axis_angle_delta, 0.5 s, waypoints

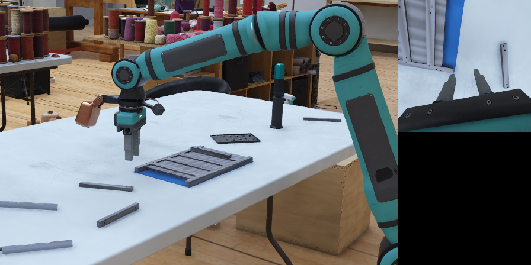R 780 193 66, -1 -1 -100, -34 94 0, 42. Base. Camera -322 1526 572, 54 -81 -25, -83 -56 2

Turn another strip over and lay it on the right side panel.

position: 1.3 3.5 -2.0; rotation: 0.13 0.04 0.99 2.8; gripper: 4.8
base: 0.0 0.0 0.0
